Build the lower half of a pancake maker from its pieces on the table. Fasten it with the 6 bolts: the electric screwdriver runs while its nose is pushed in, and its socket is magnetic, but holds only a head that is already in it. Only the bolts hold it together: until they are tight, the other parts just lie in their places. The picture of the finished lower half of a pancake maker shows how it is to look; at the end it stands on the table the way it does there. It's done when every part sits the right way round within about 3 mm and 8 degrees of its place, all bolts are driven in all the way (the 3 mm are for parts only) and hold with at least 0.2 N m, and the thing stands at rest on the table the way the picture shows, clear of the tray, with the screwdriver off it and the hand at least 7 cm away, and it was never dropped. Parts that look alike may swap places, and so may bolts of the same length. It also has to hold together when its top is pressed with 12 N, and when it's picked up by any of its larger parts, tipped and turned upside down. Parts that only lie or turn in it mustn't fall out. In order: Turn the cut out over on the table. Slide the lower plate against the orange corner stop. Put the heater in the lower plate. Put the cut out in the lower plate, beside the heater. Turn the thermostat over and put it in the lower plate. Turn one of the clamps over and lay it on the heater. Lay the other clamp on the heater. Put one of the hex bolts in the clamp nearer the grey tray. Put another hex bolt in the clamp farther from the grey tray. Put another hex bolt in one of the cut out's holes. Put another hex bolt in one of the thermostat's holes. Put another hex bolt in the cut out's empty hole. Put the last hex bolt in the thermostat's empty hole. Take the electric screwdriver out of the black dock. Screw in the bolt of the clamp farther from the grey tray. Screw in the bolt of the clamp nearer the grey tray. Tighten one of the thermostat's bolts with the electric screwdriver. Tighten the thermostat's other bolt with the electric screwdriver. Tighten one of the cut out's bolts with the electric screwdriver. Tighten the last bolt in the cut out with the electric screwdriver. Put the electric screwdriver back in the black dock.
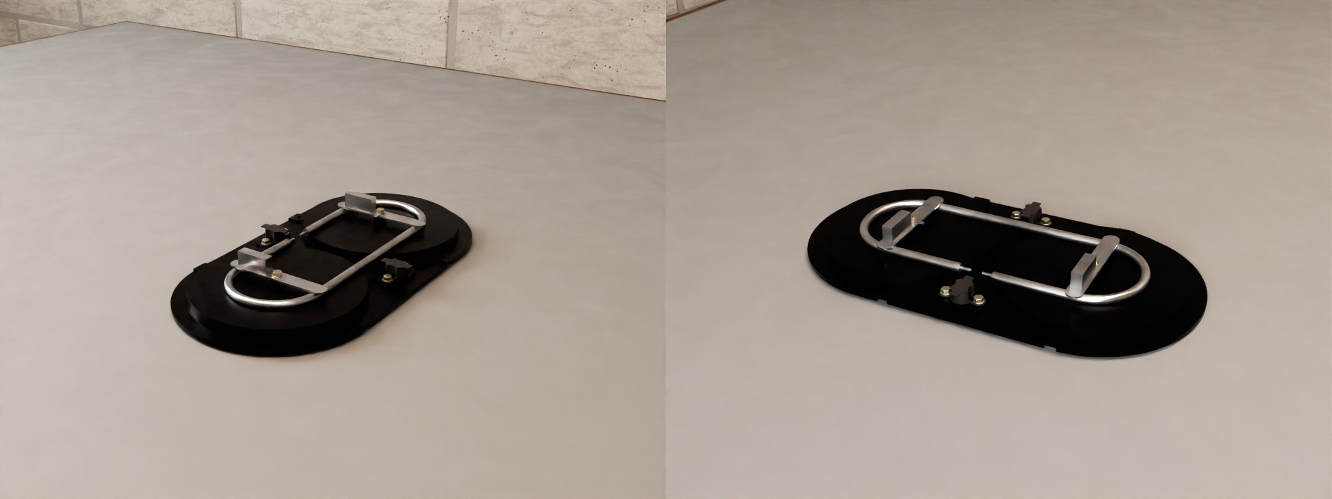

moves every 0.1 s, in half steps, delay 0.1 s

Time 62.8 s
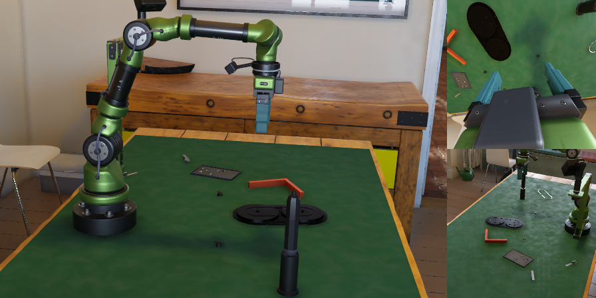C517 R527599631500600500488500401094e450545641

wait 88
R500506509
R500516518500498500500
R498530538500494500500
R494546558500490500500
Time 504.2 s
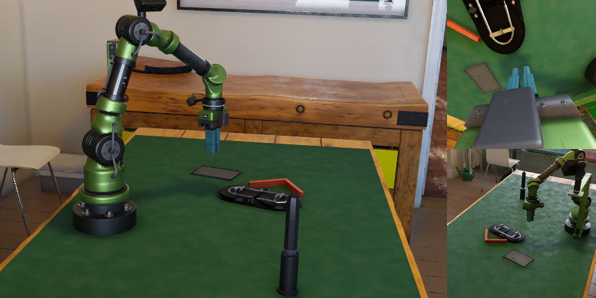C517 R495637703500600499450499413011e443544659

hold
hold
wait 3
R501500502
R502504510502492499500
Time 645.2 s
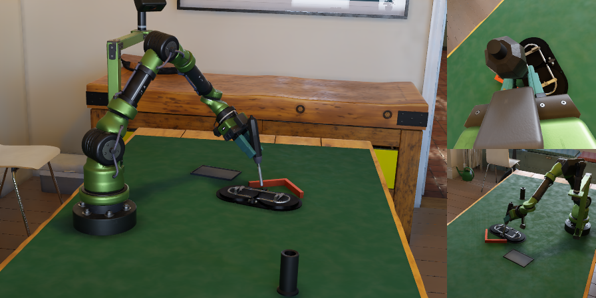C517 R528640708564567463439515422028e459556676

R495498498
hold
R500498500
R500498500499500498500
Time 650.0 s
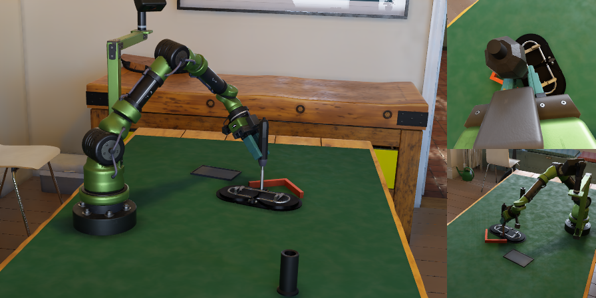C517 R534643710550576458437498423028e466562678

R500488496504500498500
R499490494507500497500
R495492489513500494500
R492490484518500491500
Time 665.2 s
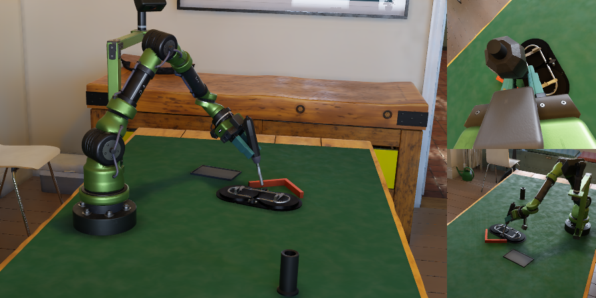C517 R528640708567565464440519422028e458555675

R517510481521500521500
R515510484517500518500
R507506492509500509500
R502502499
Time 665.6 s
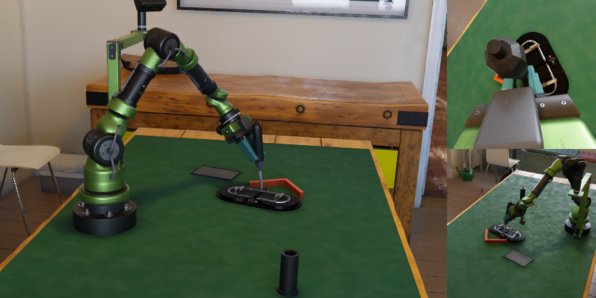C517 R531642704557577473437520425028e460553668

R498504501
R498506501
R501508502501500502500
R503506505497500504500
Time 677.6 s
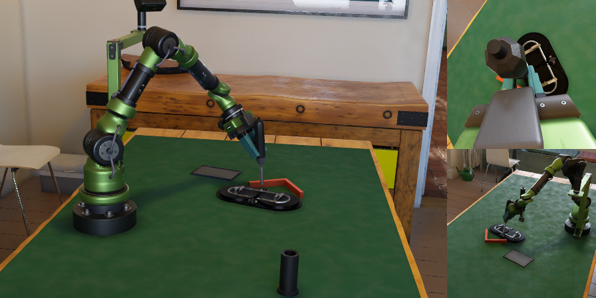C517 R531639705556578474437520425028e459553667

R502490495498500501500
R502486486494500505500
R501486478488498512500
R501486464480498518500
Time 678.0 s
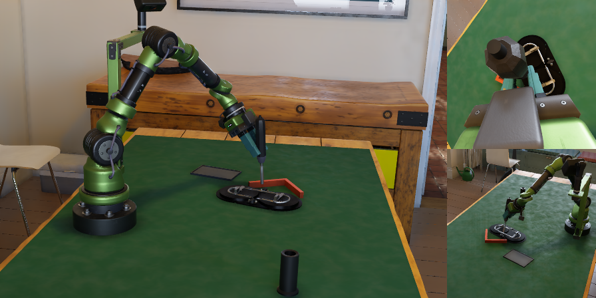C517 R532637702554579471437516424028e459552667

R501488455475498523500
R502498448472498524500
R504506447474498524500
R505510458478498519500
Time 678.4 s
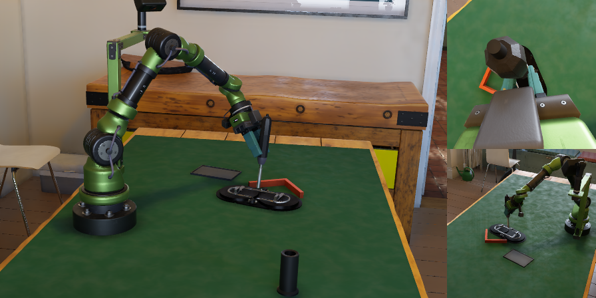C517 R532636693541581458438491422028e461553666

R502512471484500514500
R499510485490500507500
R501508493495500503500
R501504497
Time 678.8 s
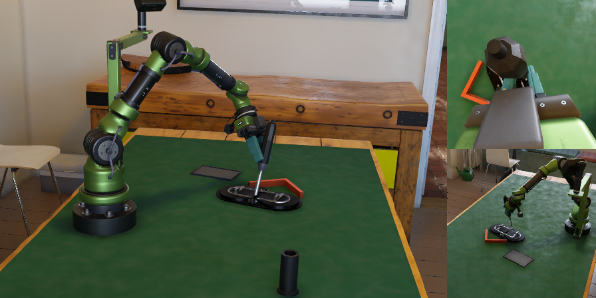C517 R532639687534579450439478424028e465556667

hold
hold
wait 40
R503504496503500501500
R506510493506500504500
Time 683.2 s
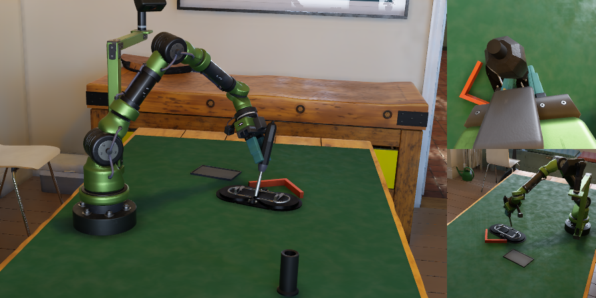C517 R533639687534579449439477424028e465556668

R507514492511500504500
R507514492511500504500e510500480
R504510494508500503500
R501504497
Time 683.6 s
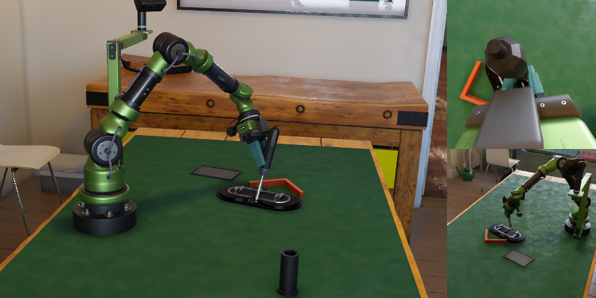C517 R534642685532583455440481422028e467556665

hold
hold
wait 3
R499500498
R498504496
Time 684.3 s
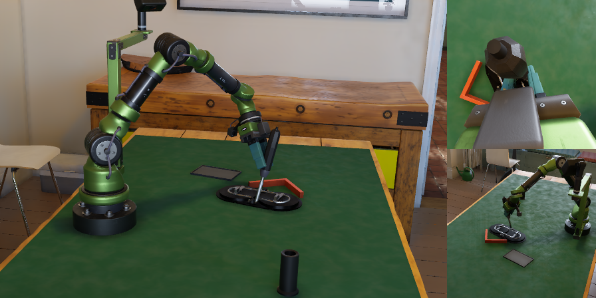C517 R534643685531584456440481422028e467556664

R498504496
R499504498
R509504500497498508500
R516506501496498515500
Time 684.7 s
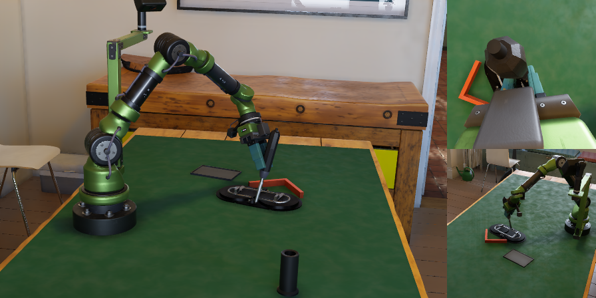C517 R534644685530584456440481422028e467556663

R521508501496498520500
R522508501497496521500
R516506501496496515500
hold
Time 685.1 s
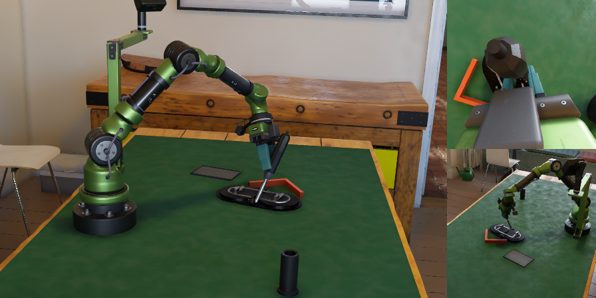C517 R538645685517587455446470421028e473562665

hold
hold
hold
hold
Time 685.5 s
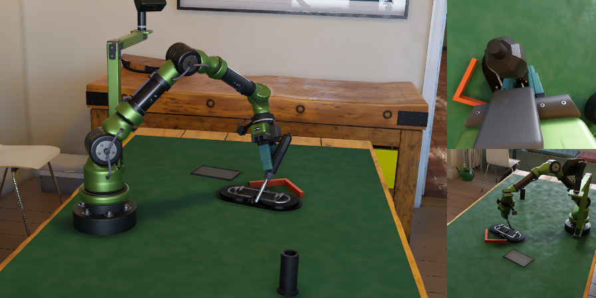C517 R538645685517587454446469421028e475563666

hold
hold
hold
hold
hold
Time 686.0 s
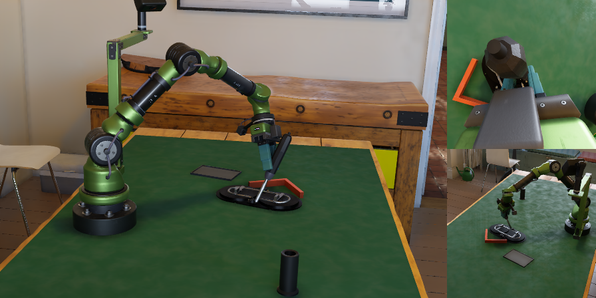C517 R538645685517587454446469421028e475563666

hold
hold
hold
hold
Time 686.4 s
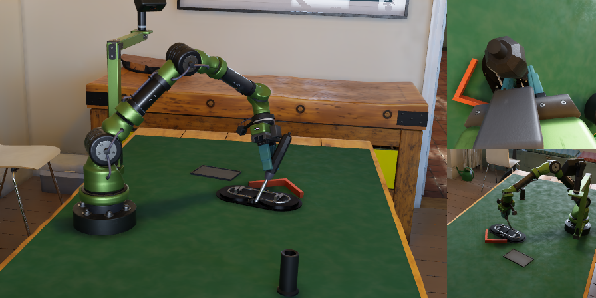C517 R538645685517587454446469421028e475563666

hold
hold
hold
hold
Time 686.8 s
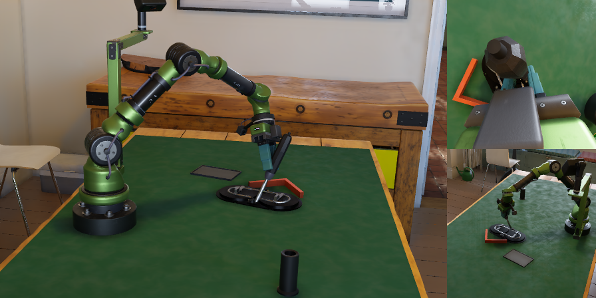C517 R538645685517587454446469421028e475563666

hold
hold
hold
hold
hold
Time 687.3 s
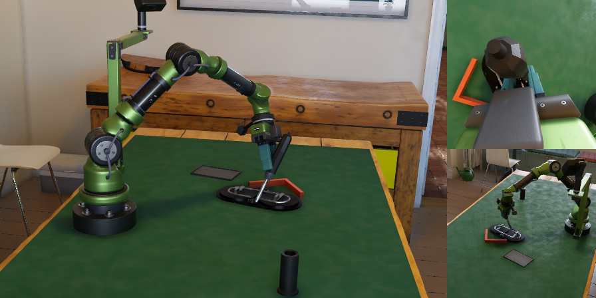C517 R538645685517587454446469421028e475563666

hold
hold
hold
hold
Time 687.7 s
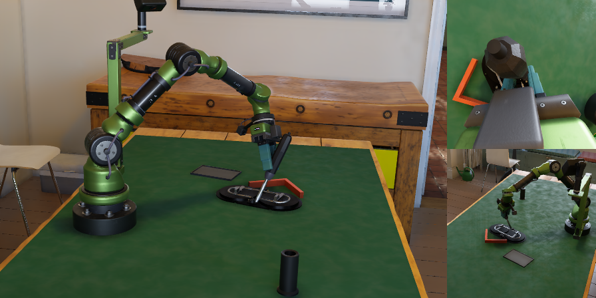C517 R538645685517587454446469421028e475563666

hold
hold
hold
hold
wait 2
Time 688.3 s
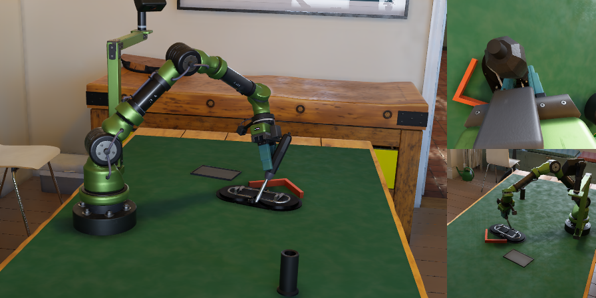C517 R538645685517587454446469421028e475563666

hold
hold
hold
hold
hold
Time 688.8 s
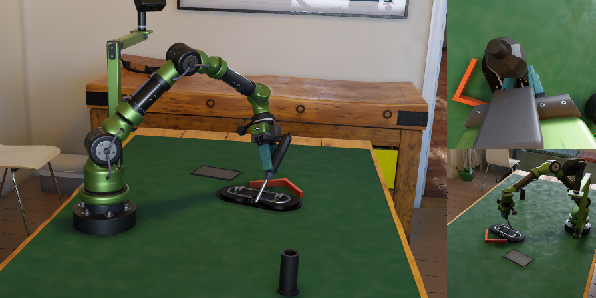C517 R538645685517587454446469421028e475563666

hold
hold
hold
hold
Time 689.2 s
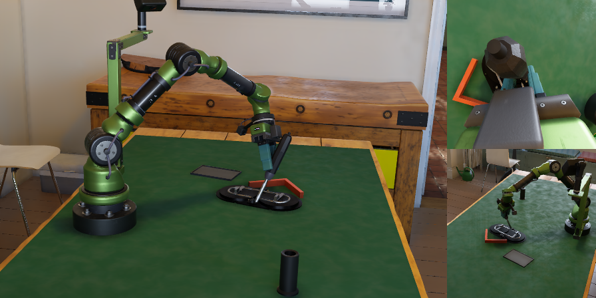C517 R538645685517587454446469421028e475563666

hold
hold
hold
hold
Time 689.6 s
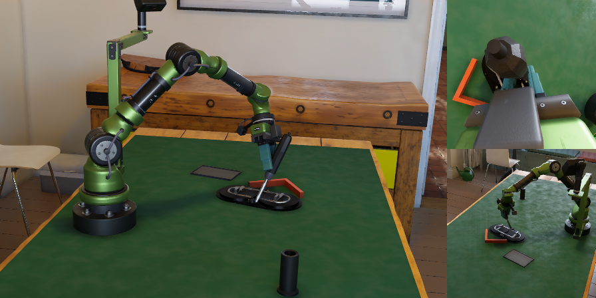C517 R538645685517587454446469421028e475563666

hold
hold
R497500499500500496500
R490498498502502486500
R480494496502502477500
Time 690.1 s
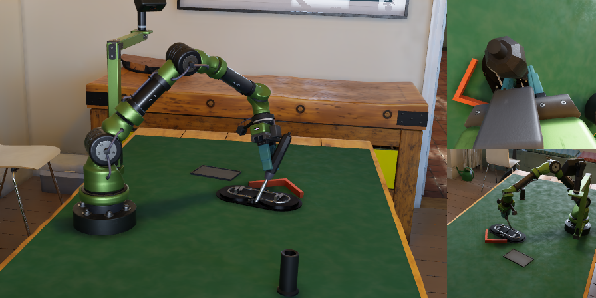C517 R538645685517587454446470421028e474562666

R476494496504504471500
R475496494504504471500
R475498494504504471500
R473498495504502471500
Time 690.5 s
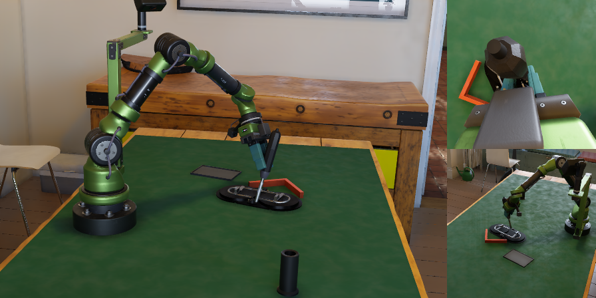C517 R534644684532584457440483422028e466555663

R475500494504502471500
R478502495504502476500
R488502497502502486500
R498502496
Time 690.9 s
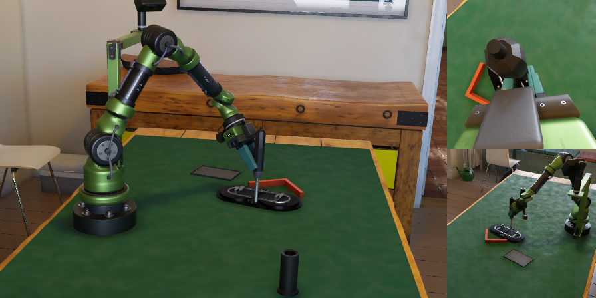C517 R528643683548578460437499422028e458550662

R502502495
hold
R500504496
R500504496497500499500
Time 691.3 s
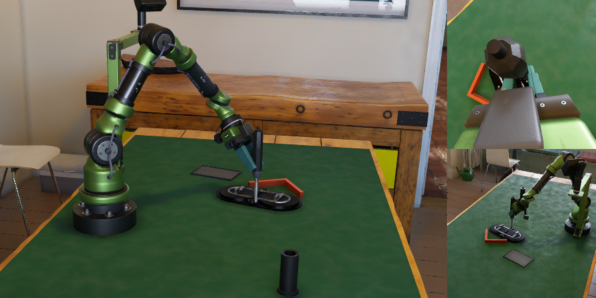C517 R528643683550577460437501423028e457550662

R501502497
hold
hold
hold
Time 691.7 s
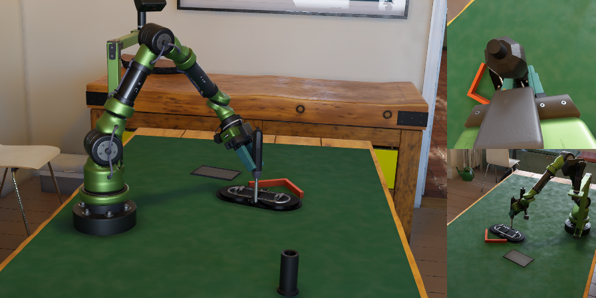C517 R528643683550577460437501422028e457550662

hold
hold
hold
hold
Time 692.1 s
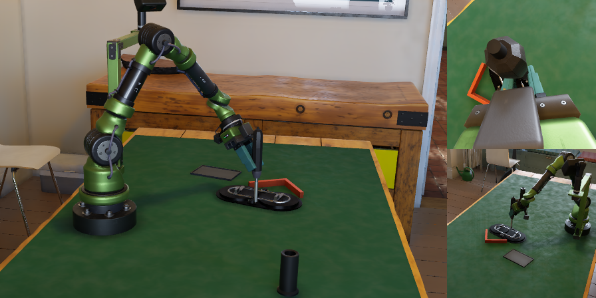C517 R528643683550577460437501422028e457550662

hold
hold
hold
hold
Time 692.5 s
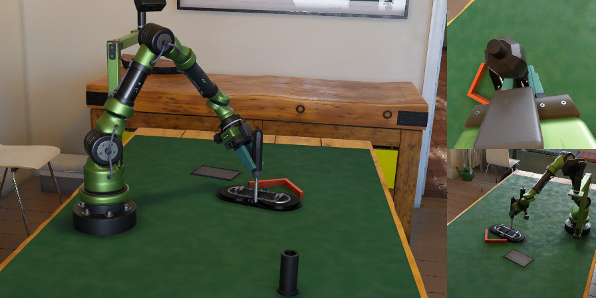C517 R528643683550577460437501422028e457550662

hold
hold
hold
hold
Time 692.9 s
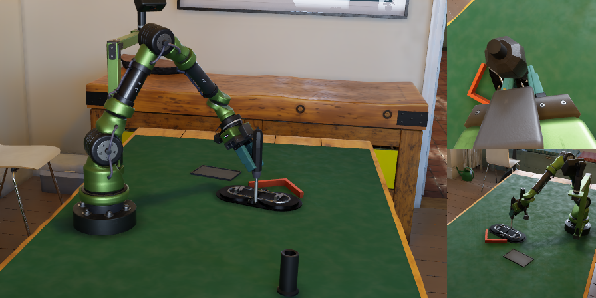C517 R528643683550577460437501422028e457550662

hold
hold
hold
hold
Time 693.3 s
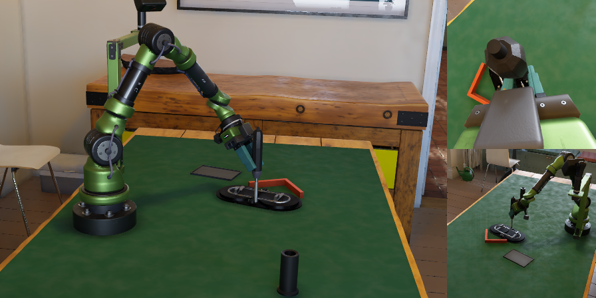C517 R528643683550577460437501422028e457550662

hold
hold
hold
hold
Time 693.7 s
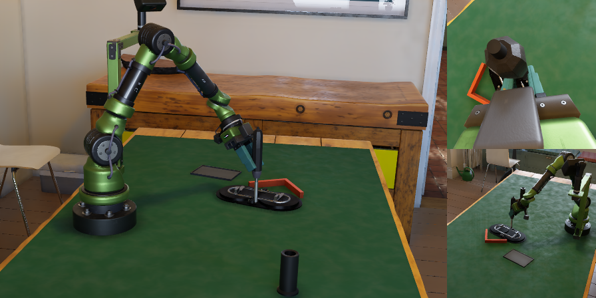C517 R528643683550577460437501422028e457550662

hold
hold
hold
hold
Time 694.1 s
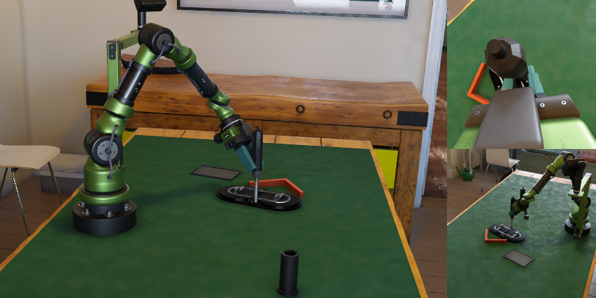C517 R528643683550577460437501422028e457550662

hold
hold
hold
hold
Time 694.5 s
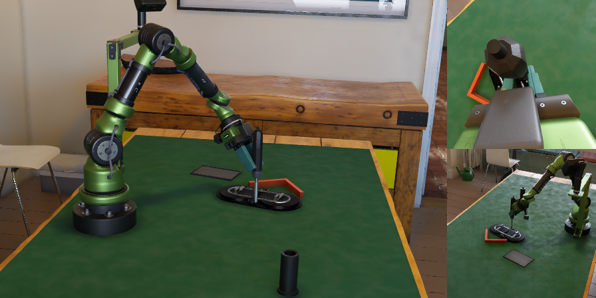C517 R528643683550577460437501422028e457550662

hold
hold
hold
hold
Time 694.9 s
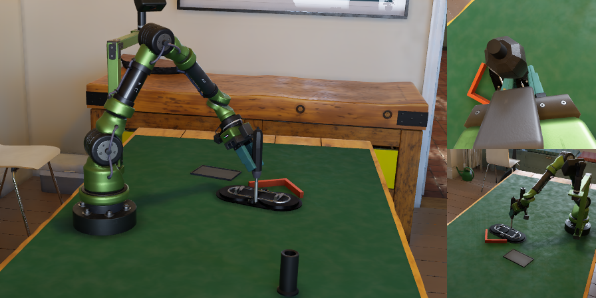C517 R528643683550577460437501422028e457550662

hold
hold
hold
hold
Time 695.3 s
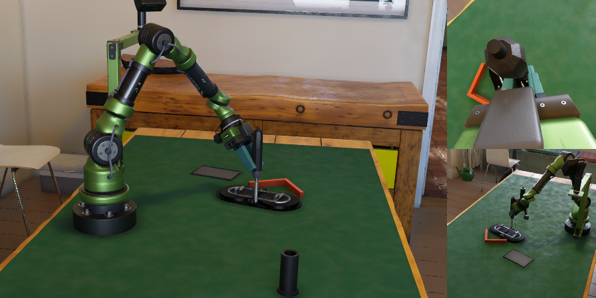C517 R528643683550577460437501422028e457550662

hold
hold
hold
hold
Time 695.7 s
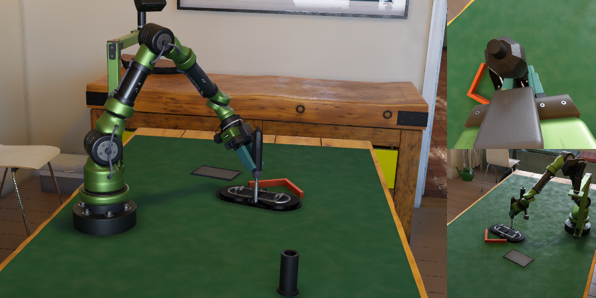C517 R528643683550577460437501422028e457550662

hold
hold
hold
hold
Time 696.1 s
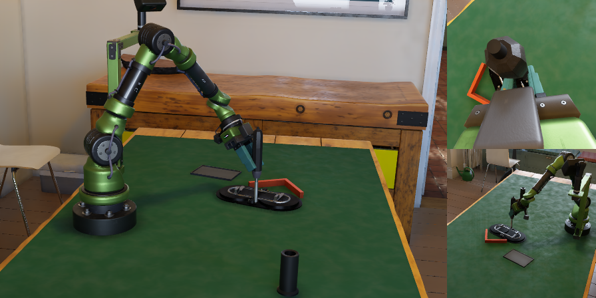C517 R528643683550577460437501422028e457550662

hold
hold
hold
hold
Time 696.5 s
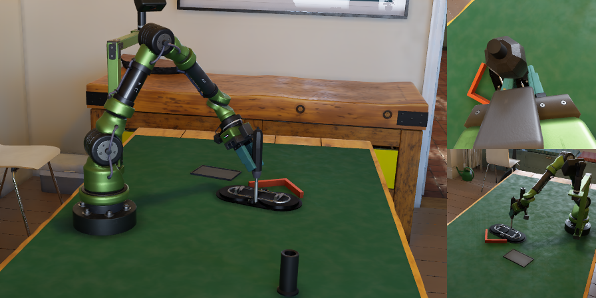C517 R528643683550577460437501422028e457550662

R501504497
R499504498
R499508498
R498514496
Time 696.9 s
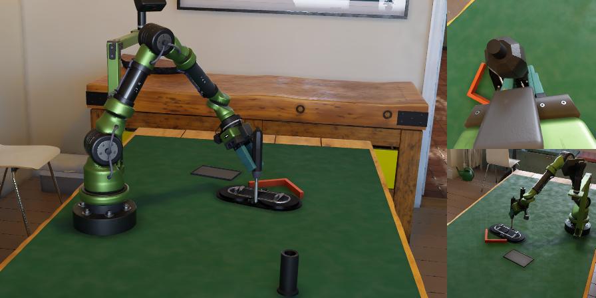C517 R527643683550577460437501422028e457550662

R500514496
hold
R501510497
hold
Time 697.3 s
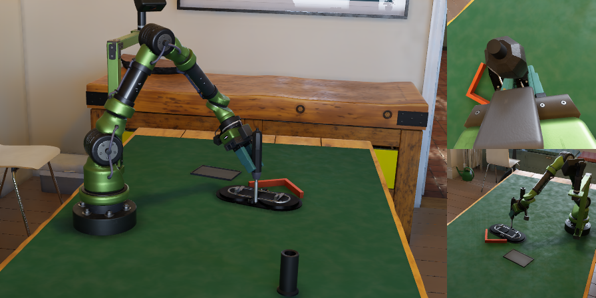C517 R527644683551576460437501422028e457550662

R501510497
hold
R501510497
R501512497
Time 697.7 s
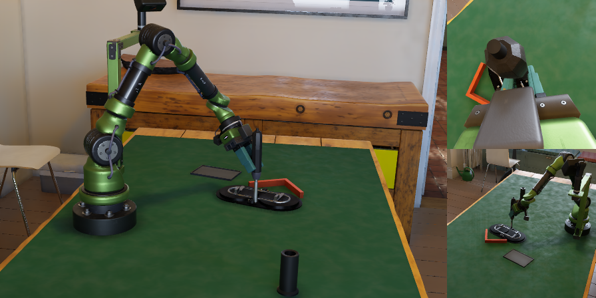C517 R527644683550577460437501422028e458550663

hold
hold
R499512498
hold
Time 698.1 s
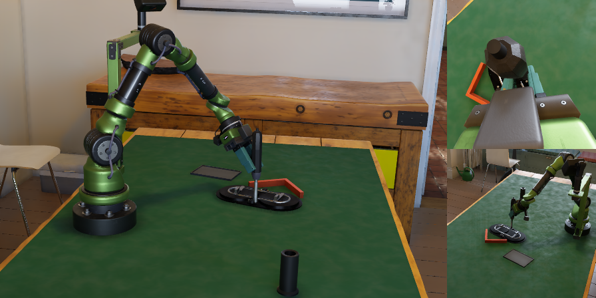C517 R527644683551576460437501422028e458550663

R499514498
hold
hold
hold
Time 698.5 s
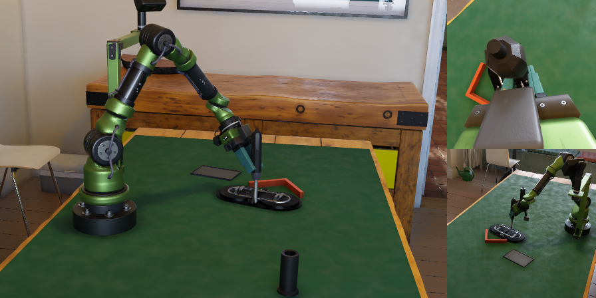C517 R527644683551576460437501422028e458550663

hold
hold
hold
hold
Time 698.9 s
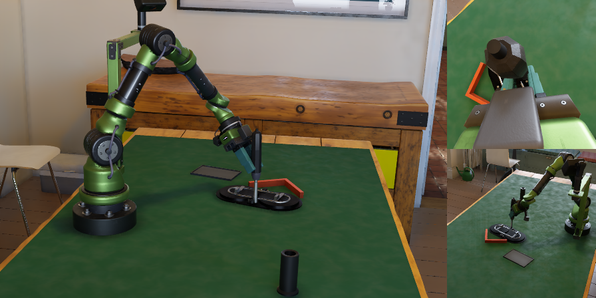C517 R527644683551576460437501422028e458550663

hold
hold
hold
hold
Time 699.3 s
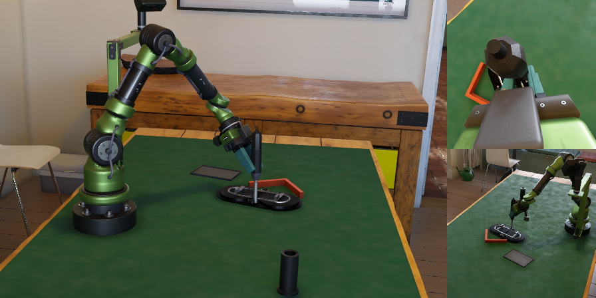C517 R527645683551576460437501422028e458550663

hold
R499512498
hold
hold
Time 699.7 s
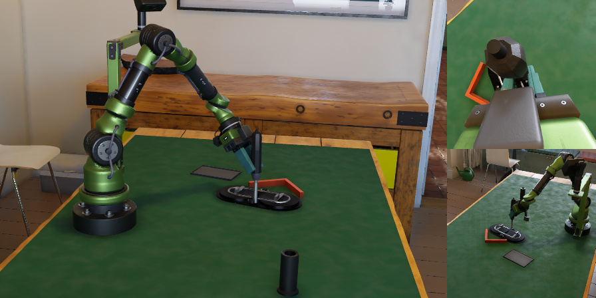C517 R527645683551576460437501422028e458550663

hold
hold
hold
hold
